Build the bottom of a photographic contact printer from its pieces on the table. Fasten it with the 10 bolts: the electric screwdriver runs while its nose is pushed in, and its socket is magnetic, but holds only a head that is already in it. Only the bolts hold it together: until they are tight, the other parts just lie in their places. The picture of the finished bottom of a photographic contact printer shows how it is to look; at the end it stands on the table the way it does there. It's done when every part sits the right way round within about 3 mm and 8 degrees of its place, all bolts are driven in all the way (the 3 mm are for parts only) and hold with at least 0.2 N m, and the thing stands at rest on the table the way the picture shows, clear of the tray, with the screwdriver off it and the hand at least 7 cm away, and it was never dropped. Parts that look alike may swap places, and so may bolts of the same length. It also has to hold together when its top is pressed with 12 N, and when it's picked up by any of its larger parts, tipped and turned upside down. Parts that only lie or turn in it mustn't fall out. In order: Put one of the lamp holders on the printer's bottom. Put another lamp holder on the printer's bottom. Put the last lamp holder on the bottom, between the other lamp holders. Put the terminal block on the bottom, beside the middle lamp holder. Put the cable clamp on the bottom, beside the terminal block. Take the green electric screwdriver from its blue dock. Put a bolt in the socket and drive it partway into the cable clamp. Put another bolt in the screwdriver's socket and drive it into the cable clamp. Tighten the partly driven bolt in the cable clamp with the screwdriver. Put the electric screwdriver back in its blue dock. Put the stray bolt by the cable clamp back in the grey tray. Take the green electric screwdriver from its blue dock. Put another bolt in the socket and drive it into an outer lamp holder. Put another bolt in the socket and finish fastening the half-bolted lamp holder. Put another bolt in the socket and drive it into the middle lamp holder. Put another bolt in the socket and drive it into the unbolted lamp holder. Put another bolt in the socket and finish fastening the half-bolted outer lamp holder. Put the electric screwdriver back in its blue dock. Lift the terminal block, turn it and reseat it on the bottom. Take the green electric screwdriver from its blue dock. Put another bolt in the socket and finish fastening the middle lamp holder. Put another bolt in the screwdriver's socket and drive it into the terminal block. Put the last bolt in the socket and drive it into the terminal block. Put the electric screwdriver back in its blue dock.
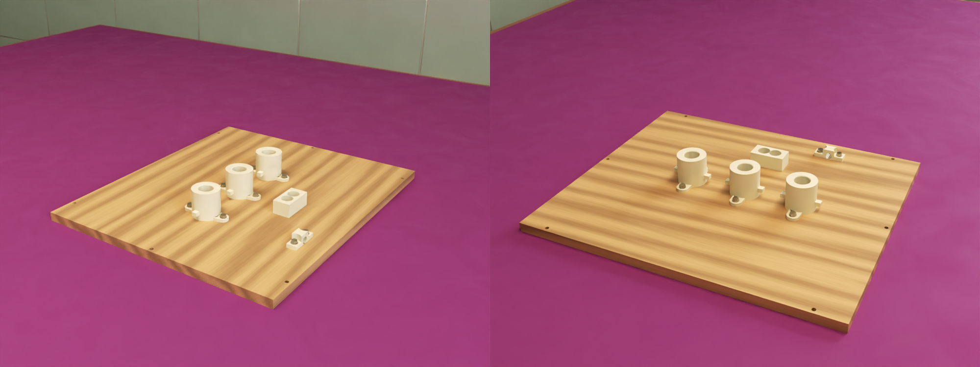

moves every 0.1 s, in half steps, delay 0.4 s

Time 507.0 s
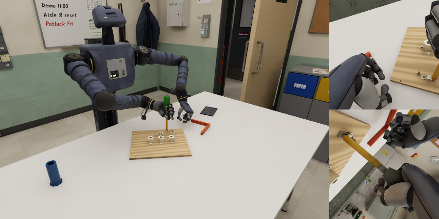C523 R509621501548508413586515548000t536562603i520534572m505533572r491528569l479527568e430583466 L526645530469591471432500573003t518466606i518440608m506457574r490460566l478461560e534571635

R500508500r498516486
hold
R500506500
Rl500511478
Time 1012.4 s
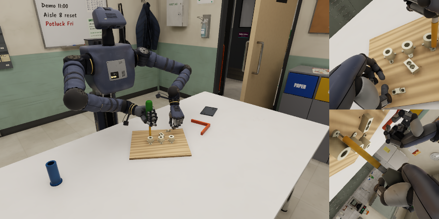C523 R486619478547509412586514548000t536562603i520535572m505533572r491528569l479528568e406574448 L510645512484599495468500595003t518466606i518440608m506456574r491460566l479461560e538583612

R500502500
hold
R500502500
hold
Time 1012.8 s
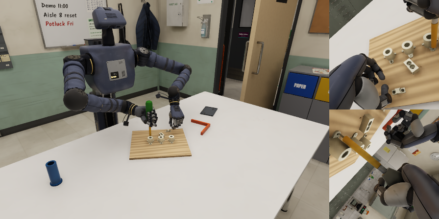C523 R486619479547509412586514548000t536562603i520535572m505533572r491528569l479528568e406574448 L510645512484599495468500595003t518466606i518440608m506456574r491460566l479461560e538583612

Rr498514481
hold
hold
hold
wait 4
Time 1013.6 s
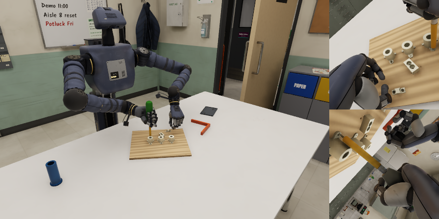C523 R486620478547510412586514548000t536562603i519535572m505533572r491528569l479528568e405574448 L510645512484599495468500595003t518466606i518440608m506456574r491460566l479461560e538583612

hold
Rr499514482
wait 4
R501498502
R501494502
R500492500
R501492497
hold
R499498498500500500500
R499500498
R500502500r498514482
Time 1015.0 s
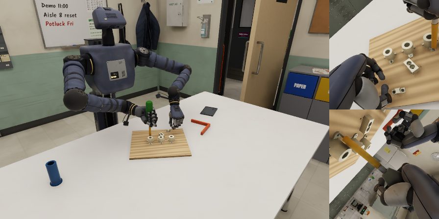C523 R486619479547510412586515548000t536562603i520535572m505533572r492528569l479528568e405574448 L510645512484599495468500595003t518466606i518440608m506456574r491460566l479461560e538583612

hold
R503500501
R500500500
R496500500
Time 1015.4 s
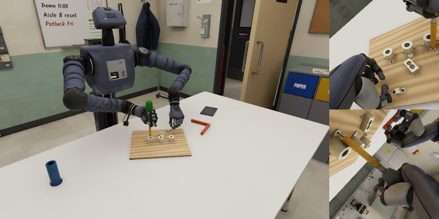C523 R486619478547509412586515548000t536562603i520535572m505533572r492528569l479528568e405574448 L510645512484599495468500595003t518466606i518440608m506456574r491460566l479461560e538583612

hold
R499500503
Rm500509483
R498500501
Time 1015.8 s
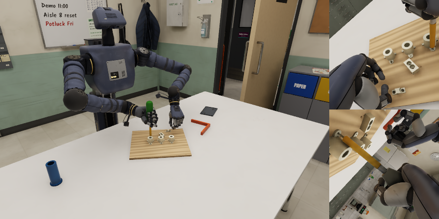C523 R486620478547509412586515548000t536562603i520535572m505533572r491528569l479528568e405574448 L510645512484599495468500595003t518466606i518440608m506456574r491460566l479461560e538583612

R497500499
R499502498
hold
hold
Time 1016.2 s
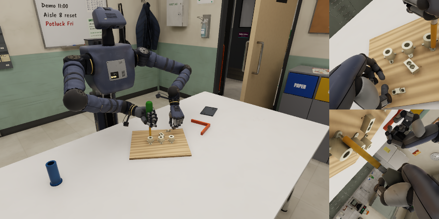C523 R486620478547509412586515548000t536562603i520535572m506533572r491528569l479528568e405575448 L510645512484599495468500595003t518466606i518440608m506456574r491460566l479461560e538583612

hold
hold
Rm499510484
hold
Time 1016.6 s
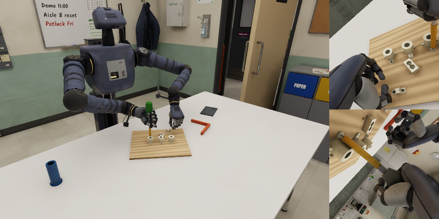C523 R486620478547509412586514548000t536562603i520535572m506533572r491528569l479528568e405575448 L510645512484599495468500595003t518466606i518440608m506456574r491460566l479461560e538583612

hold
R500498500m500510484
hold
hold
